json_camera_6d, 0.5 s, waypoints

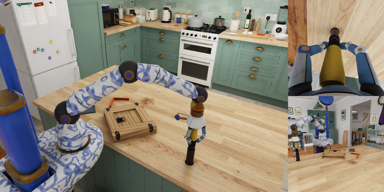R 247 215 1068, 1 87 49, 74 -34 59, 29, tips 0 -30 146, 18 8 146, -17 7 146. Base. Camera 868, 0 -87 -49
{"arm": {"position": [0.247, 0.215, 1.068], "rotation": [-0.676, -0.352, 0.648, 0.737, -0.336, 0.586], "gripper": 0.029, "thumb": [0.000, -0.030, 0.146], "index": [0.018, 0.008, 0.146], "middle": [-0.017, 0.007, 0.146]}, "base": [0.000, 0.000, 0.000]}

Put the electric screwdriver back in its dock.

{"arm": {"position": [0.247, 0.214, 1.069], "rotation": [-0.675, -0.352, 0.648, 0.738, -0.337, 0.585], "gripper": 0.034, "thumb": [0.000, -0.033, 0.145], "index": [0.020, 0.010, 0.145], "middle": [-0.019, 0.009, 0.146]}, "base": [0.000, 0.000, 0.000]}
